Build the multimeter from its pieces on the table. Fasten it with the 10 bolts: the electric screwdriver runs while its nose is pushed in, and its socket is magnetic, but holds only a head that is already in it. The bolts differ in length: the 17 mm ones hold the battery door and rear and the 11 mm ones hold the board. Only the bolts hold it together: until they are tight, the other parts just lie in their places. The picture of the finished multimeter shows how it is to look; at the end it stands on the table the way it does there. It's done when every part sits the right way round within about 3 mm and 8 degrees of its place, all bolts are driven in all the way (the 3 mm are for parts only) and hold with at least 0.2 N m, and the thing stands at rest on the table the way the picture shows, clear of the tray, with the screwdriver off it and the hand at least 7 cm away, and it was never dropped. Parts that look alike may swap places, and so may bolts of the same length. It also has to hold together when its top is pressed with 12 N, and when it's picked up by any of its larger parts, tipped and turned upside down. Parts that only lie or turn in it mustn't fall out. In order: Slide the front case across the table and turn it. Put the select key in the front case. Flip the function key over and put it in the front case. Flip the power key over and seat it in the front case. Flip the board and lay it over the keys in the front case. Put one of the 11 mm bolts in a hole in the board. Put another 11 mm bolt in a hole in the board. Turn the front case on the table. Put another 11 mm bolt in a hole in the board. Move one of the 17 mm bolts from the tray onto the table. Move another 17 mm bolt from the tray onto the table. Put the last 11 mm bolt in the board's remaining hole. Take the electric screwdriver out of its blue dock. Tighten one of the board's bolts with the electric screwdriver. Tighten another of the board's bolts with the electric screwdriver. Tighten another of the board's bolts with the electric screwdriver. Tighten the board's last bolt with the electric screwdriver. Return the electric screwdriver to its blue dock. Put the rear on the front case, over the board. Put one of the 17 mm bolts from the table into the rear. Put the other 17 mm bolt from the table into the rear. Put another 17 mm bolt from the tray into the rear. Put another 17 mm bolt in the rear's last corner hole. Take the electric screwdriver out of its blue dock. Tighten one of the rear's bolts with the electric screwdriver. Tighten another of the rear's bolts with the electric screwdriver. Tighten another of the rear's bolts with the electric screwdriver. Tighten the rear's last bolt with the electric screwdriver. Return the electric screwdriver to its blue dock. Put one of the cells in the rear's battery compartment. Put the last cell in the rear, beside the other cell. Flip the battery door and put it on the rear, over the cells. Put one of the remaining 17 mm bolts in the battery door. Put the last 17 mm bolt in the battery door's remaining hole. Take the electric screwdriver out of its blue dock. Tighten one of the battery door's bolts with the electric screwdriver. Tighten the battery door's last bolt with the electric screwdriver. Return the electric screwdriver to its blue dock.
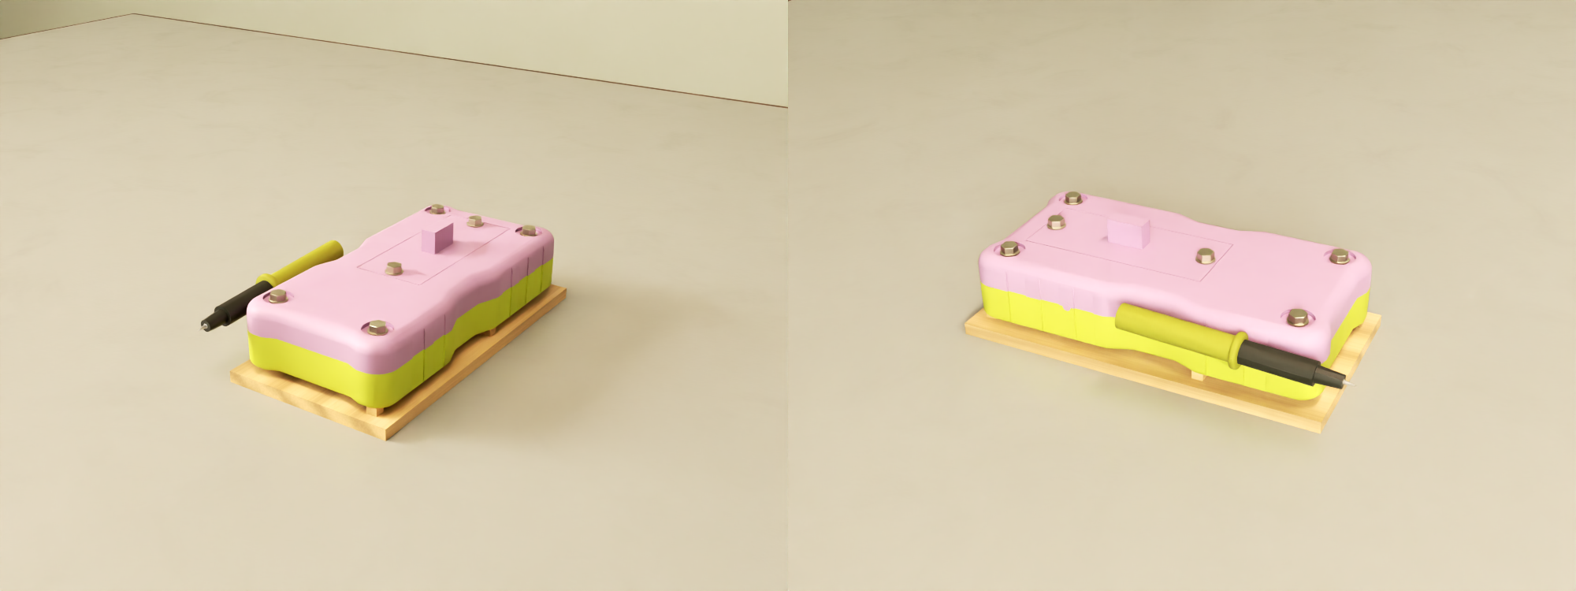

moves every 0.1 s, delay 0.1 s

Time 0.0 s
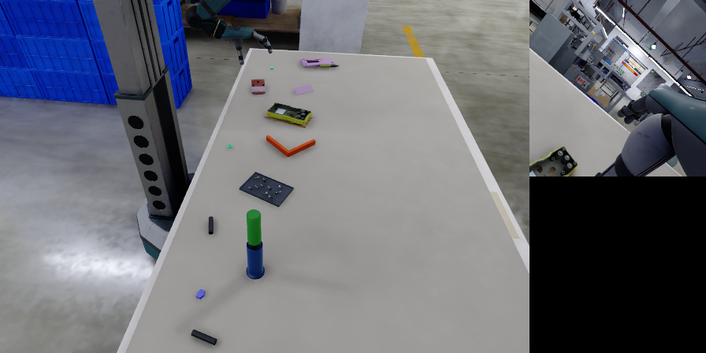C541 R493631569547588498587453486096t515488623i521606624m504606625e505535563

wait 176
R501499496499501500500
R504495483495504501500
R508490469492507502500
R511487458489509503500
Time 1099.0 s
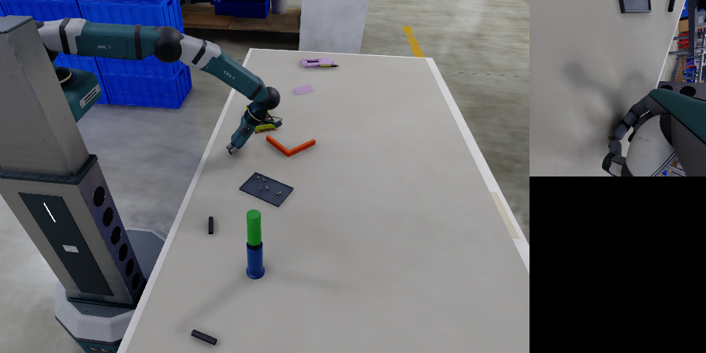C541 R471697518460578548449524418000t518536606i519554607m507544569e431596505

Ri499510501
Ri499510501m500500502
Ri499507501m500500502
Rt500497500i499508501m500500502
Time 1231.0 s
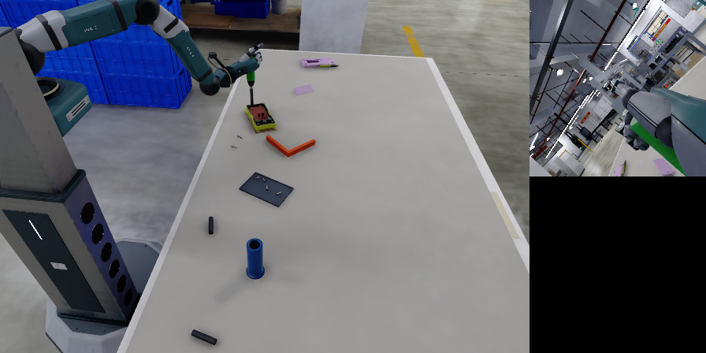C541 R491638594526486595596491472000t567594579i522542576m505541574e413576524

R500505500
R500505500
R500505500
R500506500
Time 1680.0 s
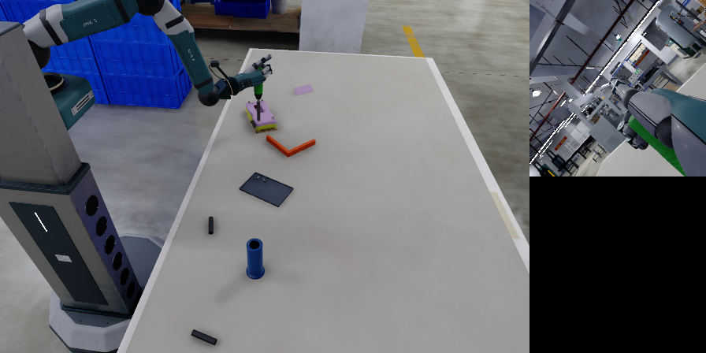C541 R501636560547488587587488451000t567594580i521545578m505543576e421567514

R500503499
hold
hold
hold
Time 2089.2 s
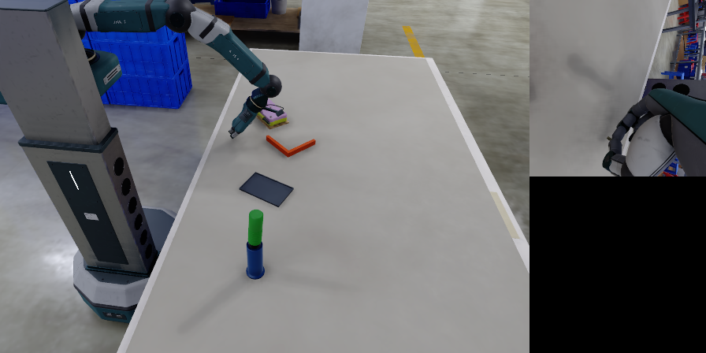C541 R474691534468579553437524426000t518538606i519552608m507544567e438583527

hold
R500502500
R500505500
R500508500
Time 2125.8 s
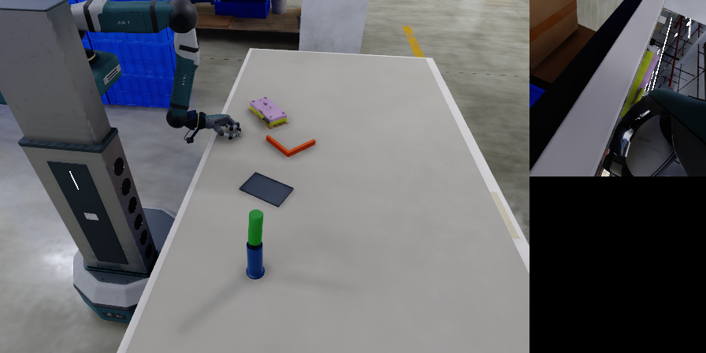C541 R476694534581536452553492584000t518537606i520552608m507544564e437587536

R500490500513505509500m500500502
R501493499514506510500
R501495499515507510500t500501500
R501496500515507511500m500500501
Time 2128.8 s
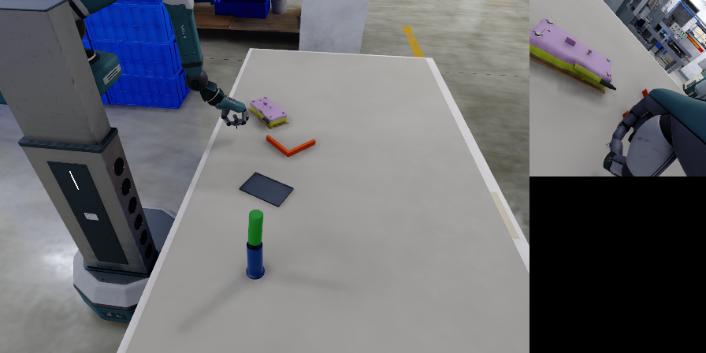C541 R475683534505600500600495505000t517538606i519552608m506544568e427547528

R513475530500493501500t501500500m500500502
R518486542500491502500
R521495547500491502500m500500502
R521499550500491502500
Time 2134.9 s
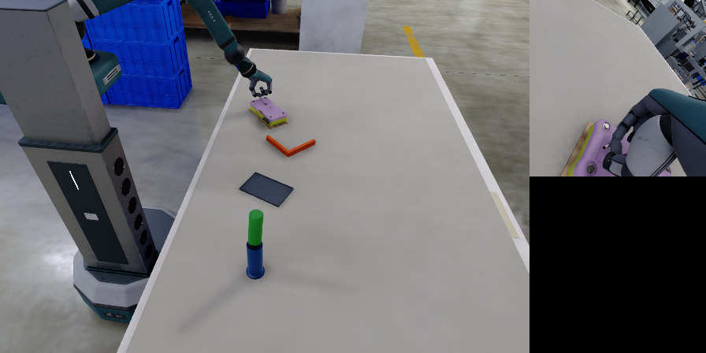C541 R498683585498600500593501536000t518537606i519552608m506543572e427557553

hold
hold
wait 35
R499500501
hold
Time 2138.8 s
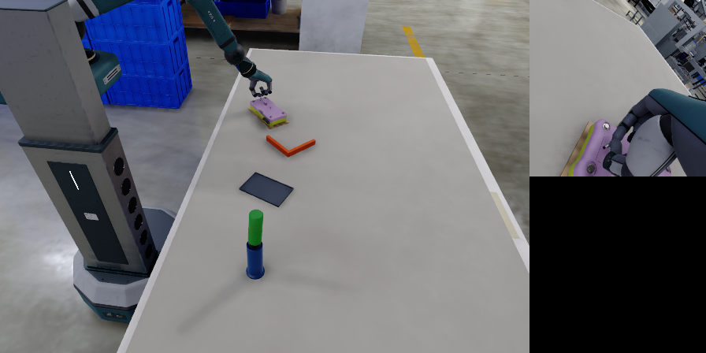C541 R498683585498600500593501536000t518537606i519552608m506543572e427557553

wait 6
R500500499
hold
hold
hold
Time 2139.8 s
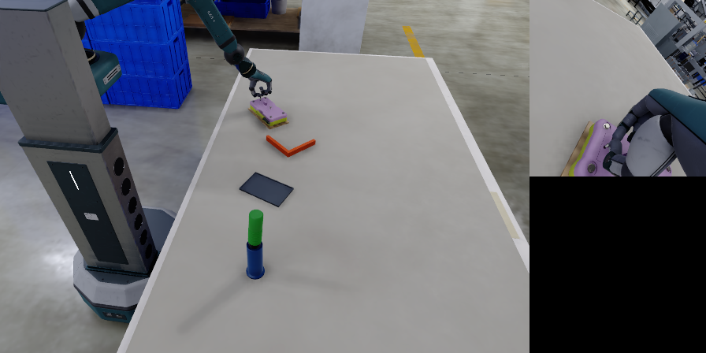C541 R498683585498600500593501536000t518537606i519552608m506543572e427557553

hold
hold
hold
R500501500
R500502500
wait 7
R500501500
R500502500
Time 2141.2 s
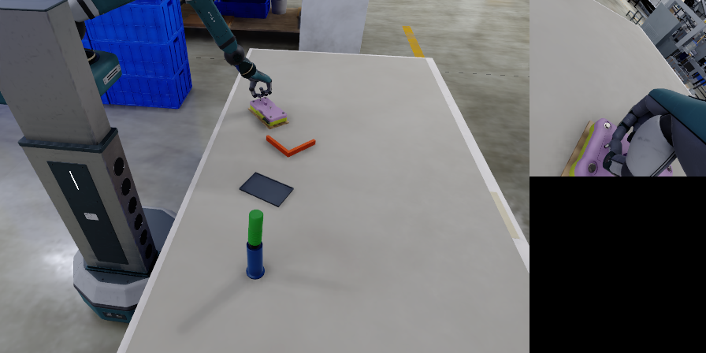C541 R498684585498600500593501536000t518537606i519552608m506543572e427558554

hold
hold
hold
hold
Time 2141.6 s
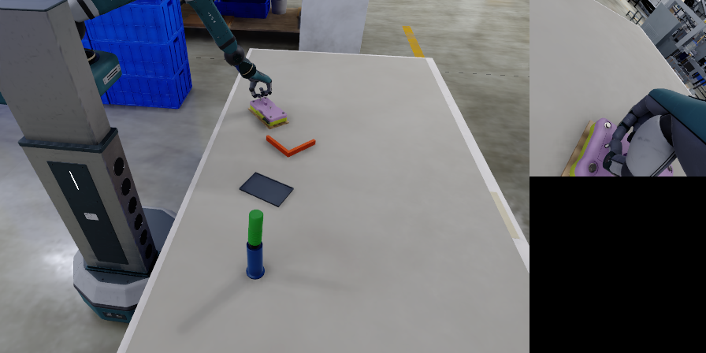C541 R498684585498600500593501536000t518537606i519552608m506543572e427558554

hold
hold
R500502500
R500504500
hold
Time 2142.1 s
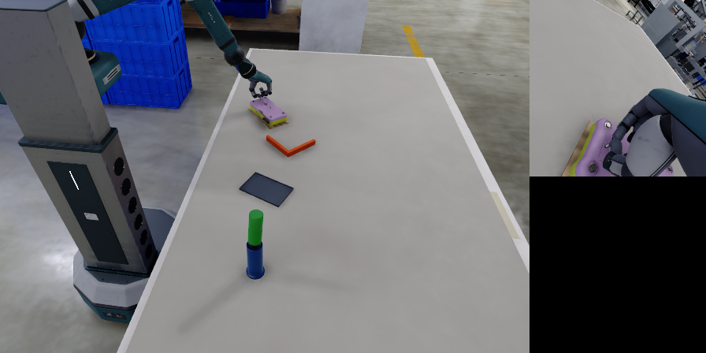C541 R498684585499600500593501536000t518537606i519552608m506543572e427558554

hold
hold
hold
hold
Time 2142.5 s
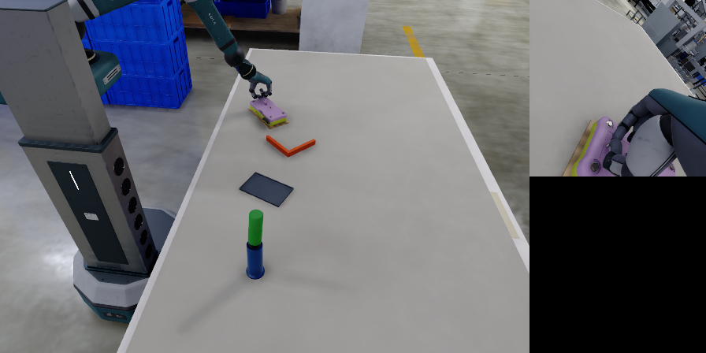C541 R498685585498600500593502536000t518538606i519552608m506544572e427559554

hold
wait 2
Rt500498500i500502500
Rt500497500i500503500
Rt500498500
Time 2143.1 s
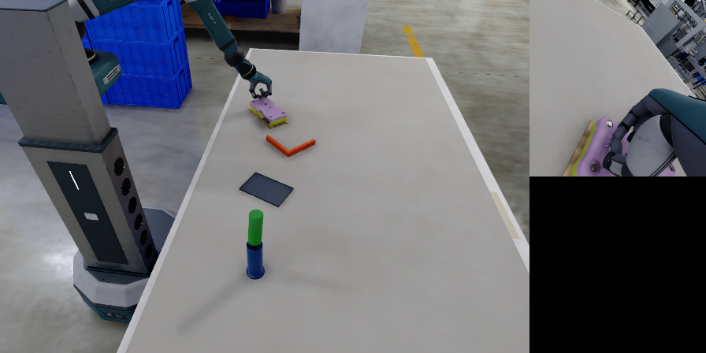C541 R498685585498600500593501536000t518537606i519552608m506544572e427559554

Rt500501500i499504500m500500501
Rt500499500i499505500m500500502
Rt500499500
Rt500499500i500502500
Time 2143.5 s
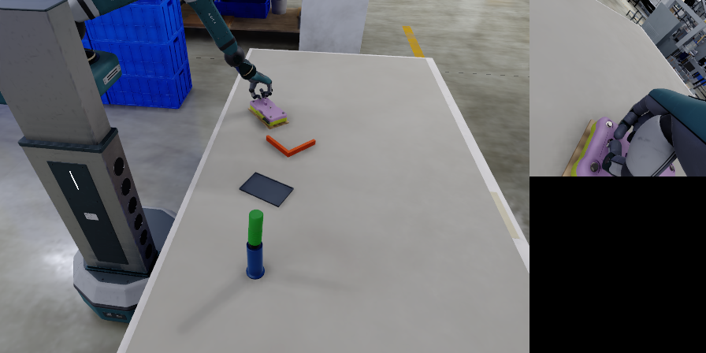C541 R498685585498600500593501536000t518536606i518557608m506543573e427559554

Rm500500501
Rt500499500i500501500
hold
R500496500t500499500
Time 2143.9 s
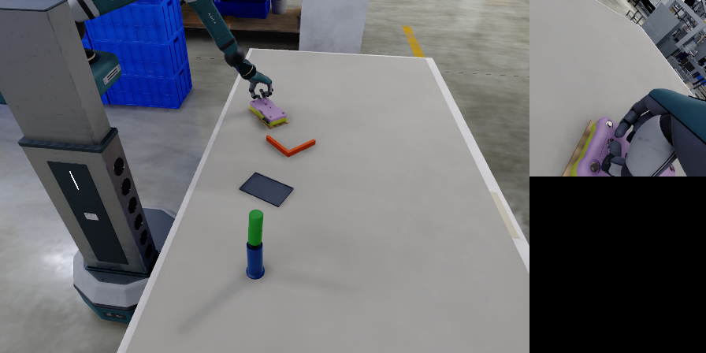C541 R498685585498600500593501536002t518535606i518559608m506543574e427559554

R500489500
R500481500
R499476500500500499500
R500479500
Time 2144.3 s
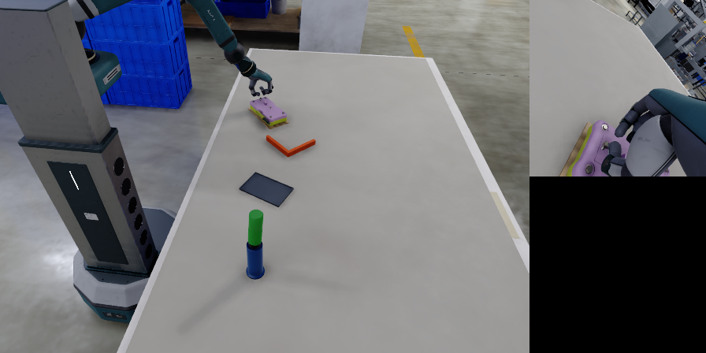C541 R498681585499600500593501536003t518534606i518560608m506543574e426555553

R500488500
R500497500500500500500
hold
hold
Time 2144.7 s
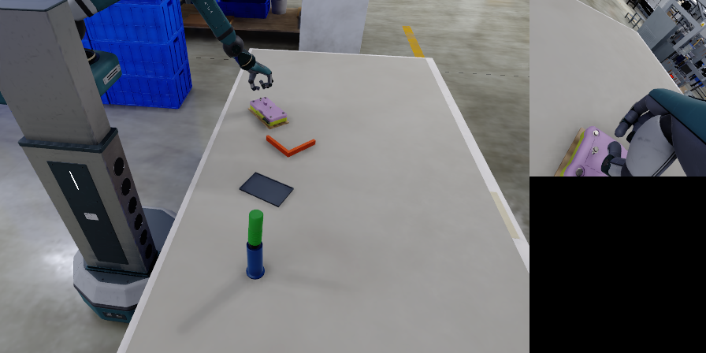C541 R498675585499600500593500536003t518534606i518560608m506543574e424551552

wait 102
Rt510504502i500504500m500501503
Rt532518501i501510499m499506514
Rt544534491i503514498m498516524
Rt537547478i503512497m499530529
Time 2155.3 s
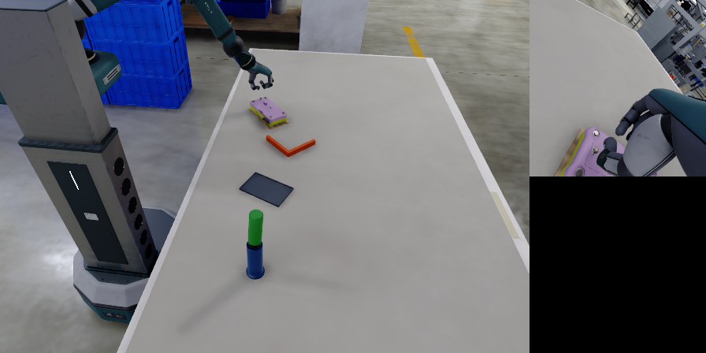C541 R498675585500600500593500536001t531539609i518564608m506545580e424551553

Rt515546471i503511498m500532521
Ri502507499m500523511
Rt496514490m500512503
Rt497505497m500505501
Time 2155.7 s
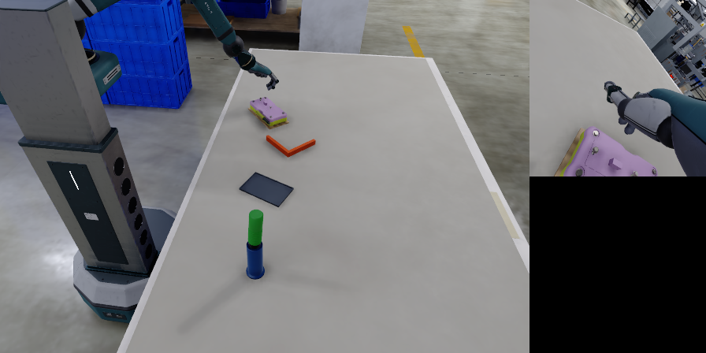C541 R498675585500600500593500536000t568591582i522579605m505579610e424551553

Rt498501500
hold
hold
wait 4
R500492500
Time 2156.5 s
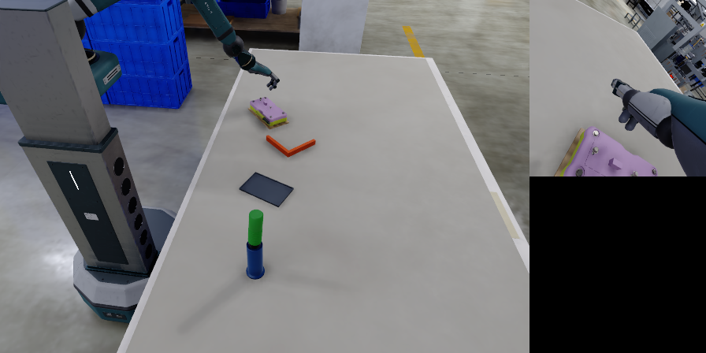C541 R498675585500600500593500536000t564595580i523580605m505584611e424551553

R500477500
R500462500
R499453500
R500448500
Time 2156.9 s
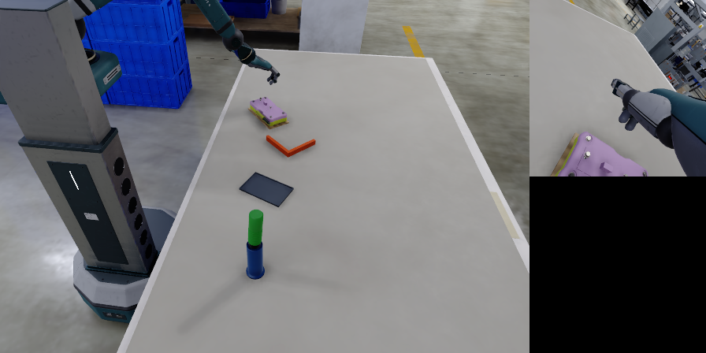C541 R498667585500600500593500536000t564595580i523580605m505584611e421545551

R500447500
R501447500
R500447500
R500448497501501500500
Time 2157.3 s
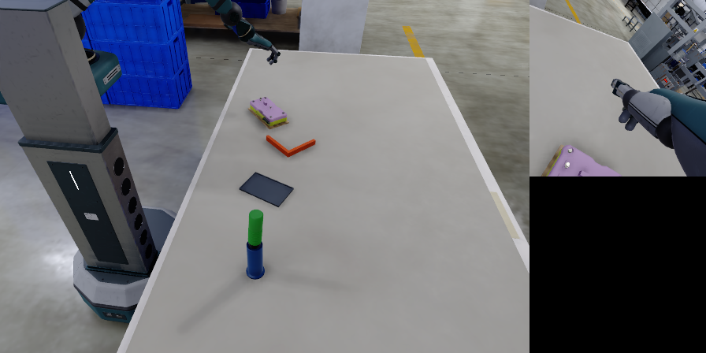C541 R498648585500600500593500536000t564595580i523580605m505584611e412532548

R500449493502504499500
R501459485505508498500
R501476475507512497500
R501491469509514497500
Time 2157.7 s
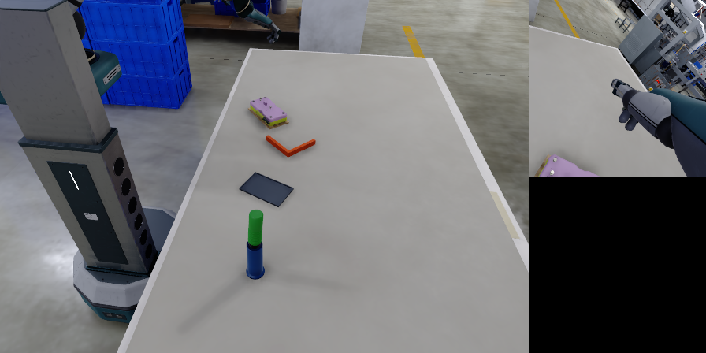C541 R498625582502600504595497531000t564595580i523580605m505584611e403522543

R502498467510515496500
R502500467510515496500
R502501466510515496500
R503501466510515495500
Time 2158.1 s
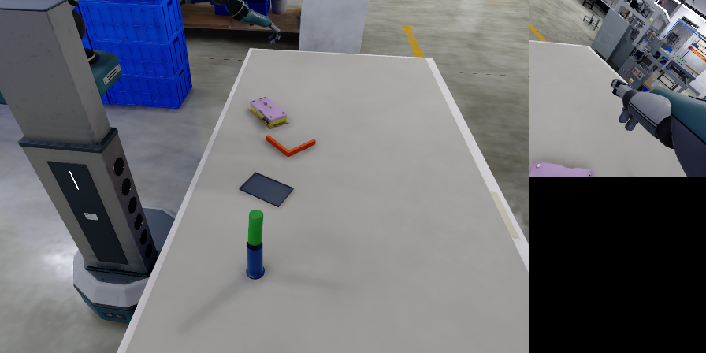C541 R499623572509598515599490512000t564595580i523580605m505584611e399519537

R503501467510515495500
R502500467510515495500
R501500466510514494500
R501501465511514494500
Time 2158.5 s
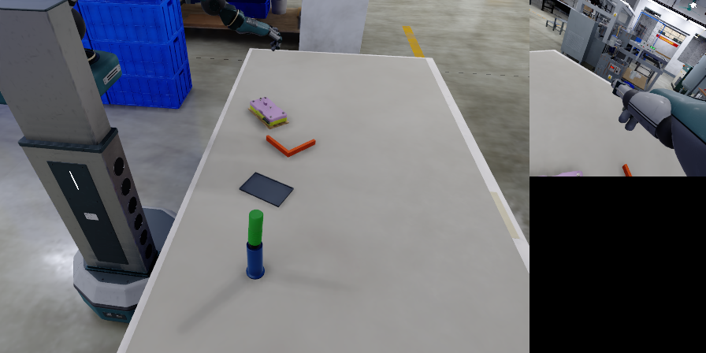C541 R500622557521594528597482485000t564595580i523580605m505584611e398517533

R501502465511514494500
R501502466511514494500
R502502466511514493500
R502502465511513493500
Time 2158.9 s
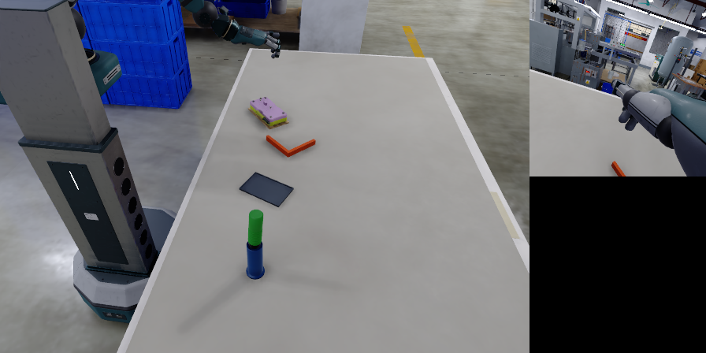C541 R501622544536586536590478463000t564595580i523580605m505584611e399517528

R502501465511513493500
R502501466511513492500
R501502465511513492500
R501502464511513492500
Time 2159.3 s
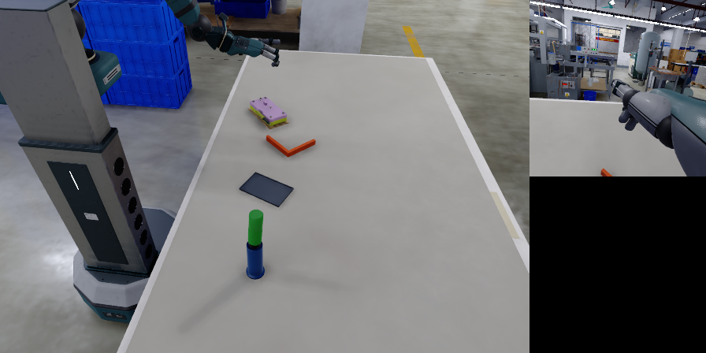C541 R502622532550577540580477445000t564595580i523580605m505584611e401519524

R501502464511512491500
R501503465512512491500
R501502465512512490500
R502502464512511490500
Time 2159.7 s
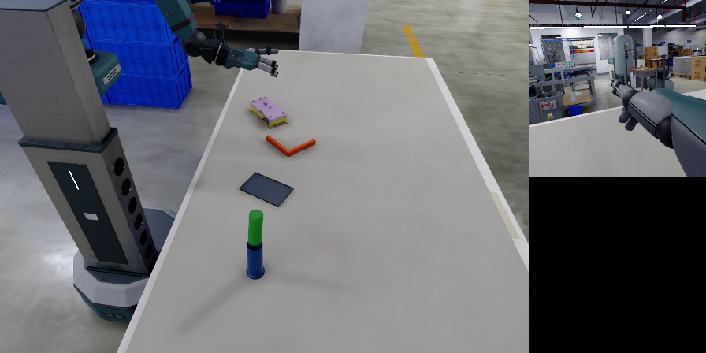C541 R503623516568560542564479426000t564595580i523580605m505584611e405522519

R502502463511511490500
R502502463511510489500
R501503464511510488500
R501503463512510488500
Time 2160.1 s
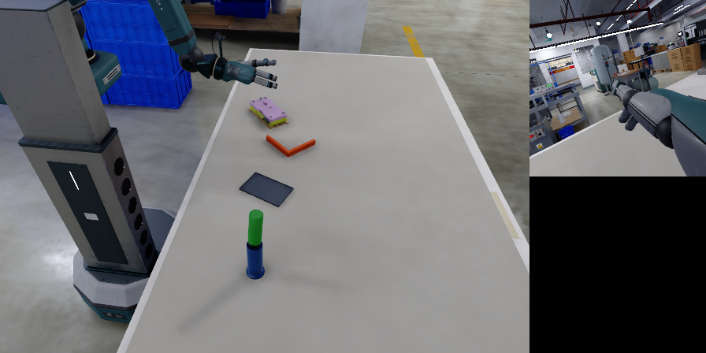C541 R504623502582543539549484414000t564595580i523580605m505584611e411527512

R502503463512509488500
R502503462512509488500
R502503461511508487500
R502503462511508487500
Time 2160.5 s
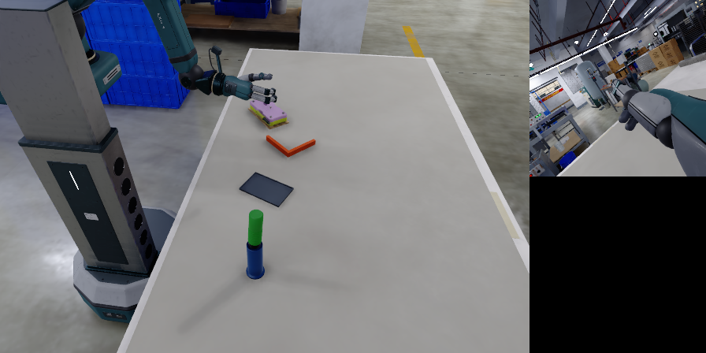C541 R505623487592521533535492407000t564595580i523580605m505584611e416535505

R502503464510507487500
R502501472508505490500
R500501485
hold
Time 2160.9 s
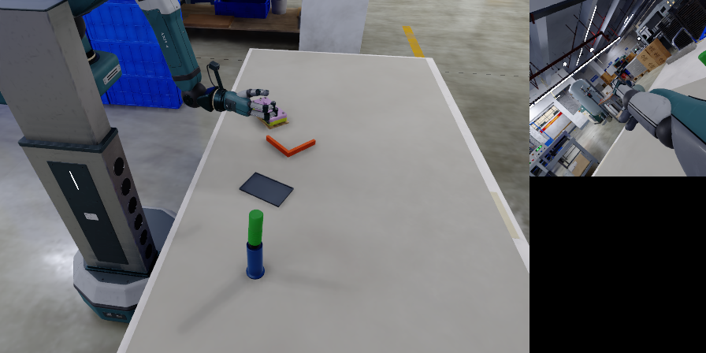C541 R506623474596502527527499404000t564595580i523580605m505584611e420543498

R499500499
hold
B499500500
B494500500
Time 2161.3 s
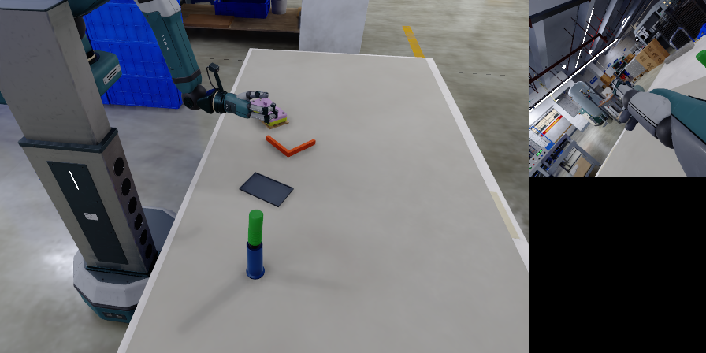C541 R507623471597499526526500403000t564595580i523580605m505584611e420544498

B486500500
B475500500
B465500500
B456500500
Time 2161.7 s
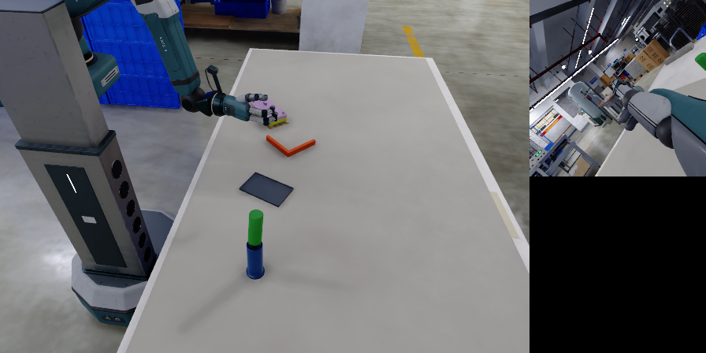C541 R506623466597500526526500403000t564595580i523580605m505584611e419544492

B449500500
B442500500
B436500500
B431500500
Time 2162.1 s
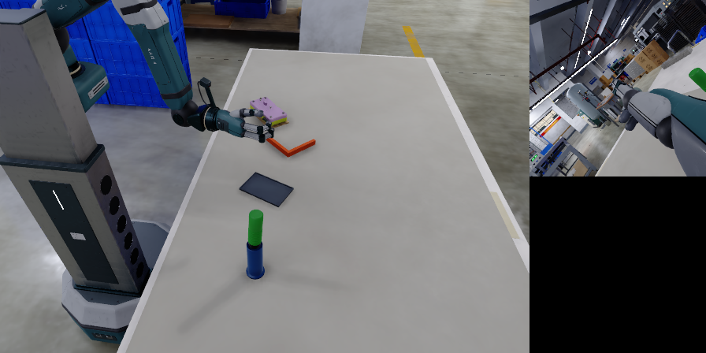C541 R503623446597500526526500403000t564595580i523580605m505584611e416544472

B429500500
B428500500
B428500500
B430500499
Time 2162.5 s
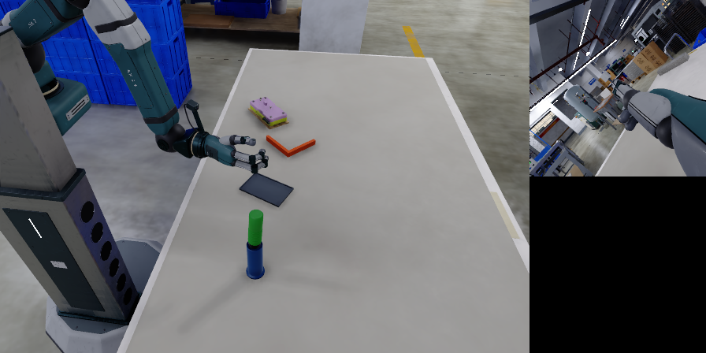C541 R498623417597500526526500403000t564595580i523580605m505584611e411544443

B433500499
B439500500
B445500500
B452500500
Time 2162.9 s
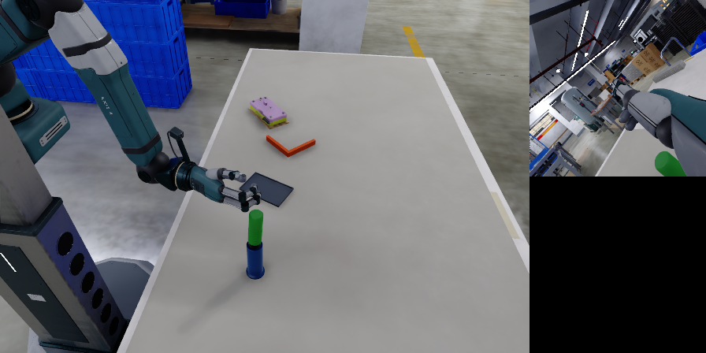C541 R494623389597500525525500403000t564595580i523580605m505584611e407544416

B460500500
B470500500
B480500500
B490500500
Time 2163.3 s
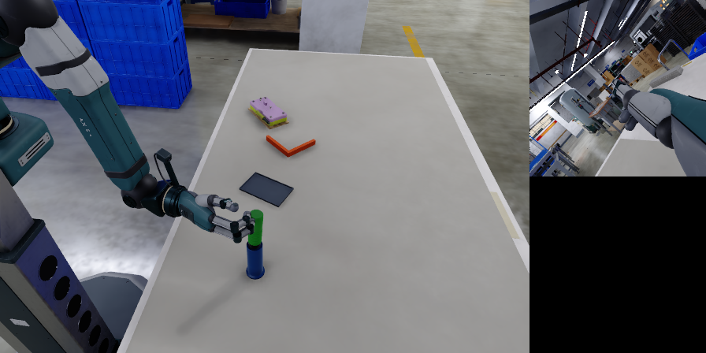C541 R491623372597499526526500403000t564595580i523580605m505584611e405544399

hold
hold
hold
hold
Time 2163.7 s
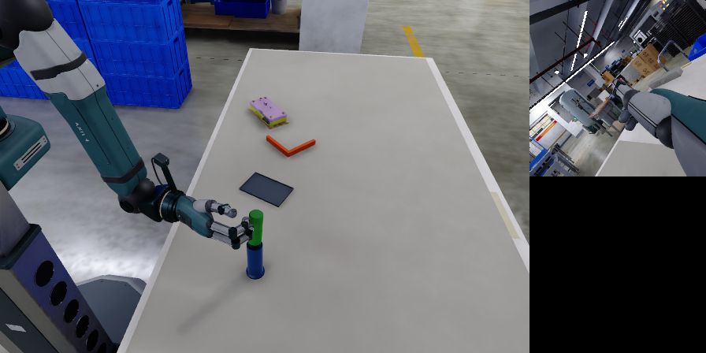C541 R491623370597500525525500403000t564595580i523580605m505584611e404544396

hold
hold
hold
hold
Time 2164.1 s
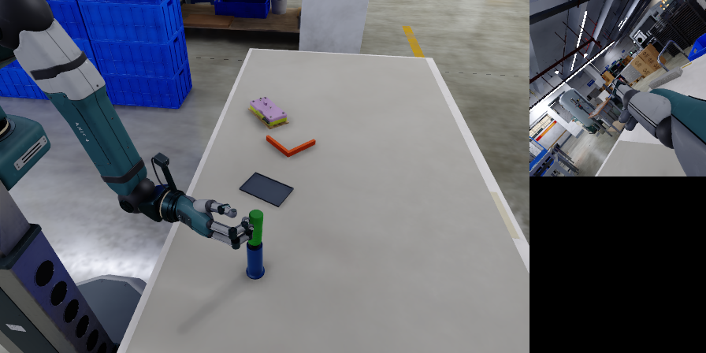C541 R491623370597500525525500403000t564595580i523580605m505584611e404544396

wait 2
R500502500
R500512500
R500523500
R500534499
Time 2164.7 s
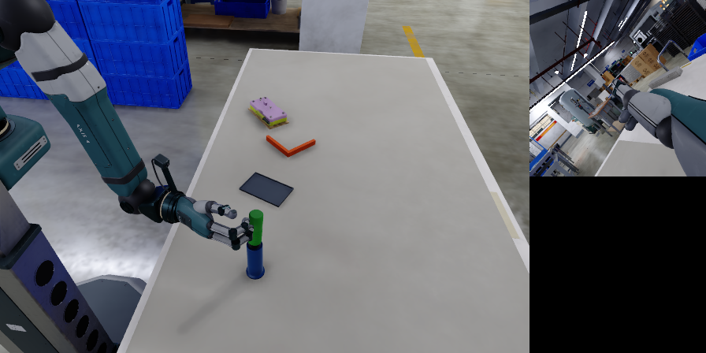C541 R491625370597500525525500403000t564595580i523580605m505584611e405545396

R500539499
R500535499
R500526500
R500514500
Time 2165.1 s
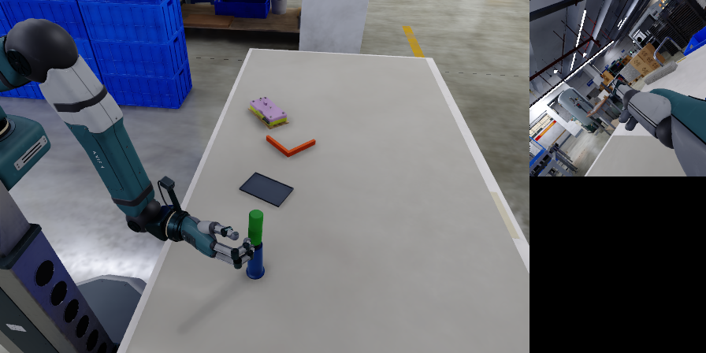C541 R491639370597499525525500403000t564595580i523580605m505584611e411558393

R500505500
hold
hold
hold
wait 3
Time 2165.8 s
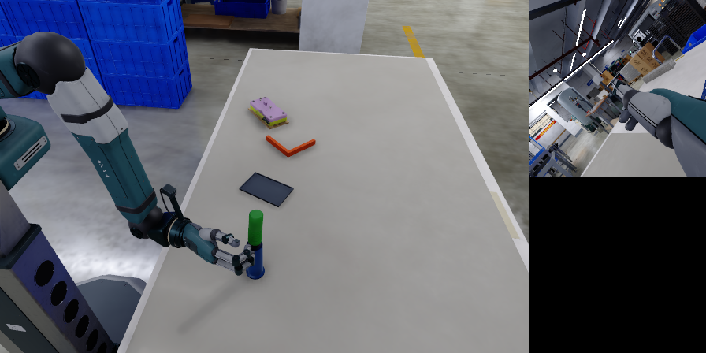C541 R491643370597500525525500403000t564595580i523580605m505584611e412561393

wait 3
R504506504500499500500
R510513511500497500500
R517514521500495500500
R522508530500494500500
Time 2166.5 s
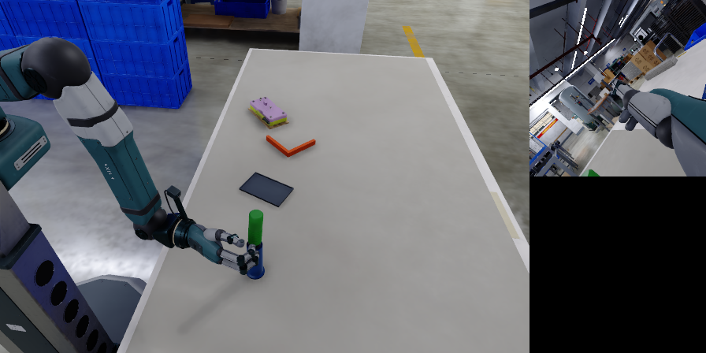C541 R494646373596500528528500404000t564595580i523580605m505584611e413564394

R520503532500494500500
R515501529500494500500
R510500524500495500500
R507500520500496500500
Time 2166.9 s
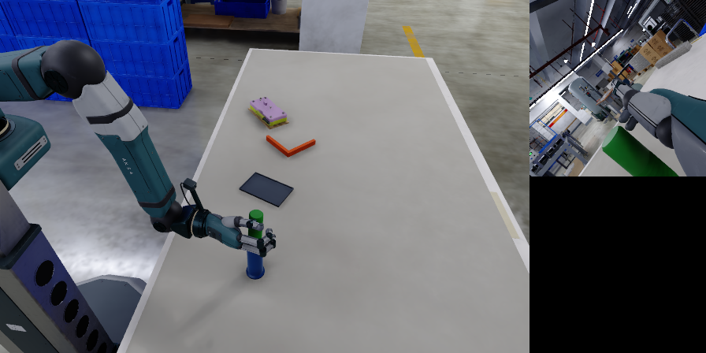C541 R502648385593499536536500407000t564595580i523580605m505584611e416567400

R505500518500497500500
R504500515500497500500
R502500510
hold
